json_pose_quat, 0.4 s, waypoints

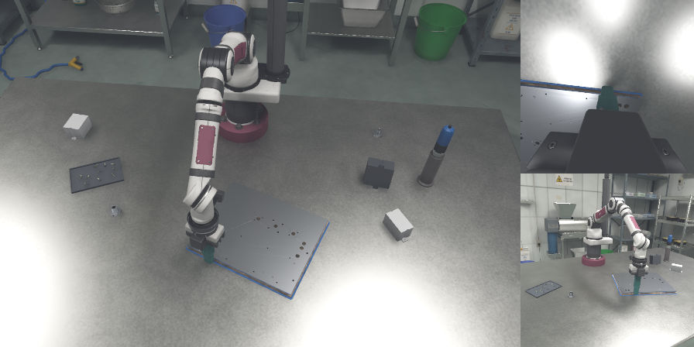R 510 -15 22, 2 -1 -100, -33 -94 0, 0. Camera 1034 167 965, -65 -7 -76, -10 99 0
{"arm": {"position": [0.510, -0.015, 0.022], "rotation": [0.002, 0.986, -0.169, 0.012], "gripper": 0.000}}

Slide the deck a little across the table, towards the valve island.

{"arm": {"position": [0.495, -0.009, 0.019], "rotation": [0.000, 0.985, -0.170, 0.003]}}
